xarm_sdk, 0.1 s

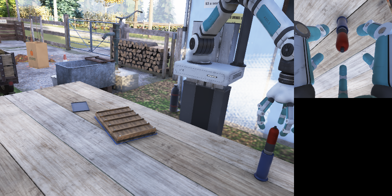R 430 492 981, 2 1 -100, 99 -10 1, 88, tips 0 -52 146, 49 -16 146, 31 42 146, -30 42 146, -49 -16 146. Base. Camera 1223 552 1293, -73 -59 -34, -64 77 5
arm.set_servo_cartesian([430.4, 491.9, 981.2, 179.1, -0.9, 84.2])
arm.set_gripper_position(476)
arm.move_thumb(0.0, -52.2, 146.3)
arm.move_index(49.3, -15.8, 146.2)
arm.move_middle(30.9, 42.4, 146.2)
arm.move_ring(-30.5, 42.2, 146.3)
arm.move_little(-49.2, -16.0, 146.3)
base.move(0.0, 0.0, 0.0)

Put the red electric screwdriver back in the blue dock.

arm.set_servo_cartesian([429.8, 491.4, 1014.0, 179.3, -0.7, 84.1])
arm.set_gripper_position(484)
arm.move_thumb(0.0, -52.7, 146.3)
arm.move_index(50.1, -15.9, 146.2)
arm.move_middle(31.6, 43.2, 146.2)
arm.move_ring(-30.9, 43.0, 146.3)
arm.move_little(-50.1, -16.1, 146.3)
base.move(0.1, -0.1, 0.0)
